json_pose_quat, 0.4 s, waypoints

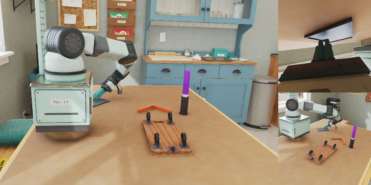R 104 439 28, -71 -34 -62, 43 -90 0, 6. Camera 144 -1026 453, 14 95 -26, 99 -14 4
{"arm": {"position": [0.104, 0.439, 0.028], "rotation": [0.098, 0.878, 0.195, -0.427], "gripper": 0.006}}

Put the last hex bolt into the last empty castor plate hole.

{"arm": {"position": [0.145, 0.415, 0.080], "rotation": [0.049, 0.893, 0.200, -0.399], "gripper": 0.000}}
